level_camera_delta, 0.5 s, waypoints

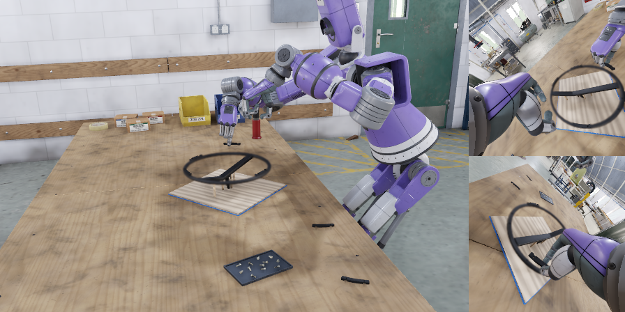R -38 511 1673, -12 99 1, -9 0 -100, 0, tips 15 36 124, 16 58 126, 7 44 67, -10 41 60. L 55 363 1410, 0 100 0, 99 0 -14, 13, tips 18 -27 107, 17 -67 108, 7 -44 74, -10 -40 66. Base. Camera 646, -1 32 95, 100 4 0

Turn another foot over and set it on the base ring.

R501513499499501497500t500504499i501495499m500500500r500500500 L500500500500500500501t500500500i501500499m500500499r500500500
